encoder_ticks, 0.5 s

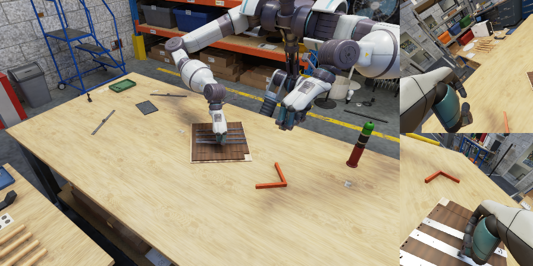R joints 88 39 -91 113 48 -56 42, 593 22 37, -13 -2 -99, 73 67 -11, 0, tips 24 44 134, 28 66 135, 9 56 78. L joints 123 76 -93 113 76 -62 31, 692 388 354, 0 0 -100, -98 18 0, 5, tips 24 -40 133, 27 -76 135, 9 -55 93. Torso joints 472. Base. Camera 1368 659 844, -56 -57 -60, -70 71 -3
3047,2489,1012,3337,2592,1412,2522,0,24,44,134,28,66,135,9,56,78,3446,2915,992,3337,2917,1342,2398,5,24,-40,133,27,-76,135,9,-55,93,472,0,0,2048

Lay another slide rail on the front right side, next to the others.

3040,2484,1010,3326,2589,1421,2513,0,26,51,131,29,60,132,9,56,78,3446,2916,992,3337,2917,1342,2398,6,24,-40,133,27,-76,135,9,-55,93,472,0,0,2048
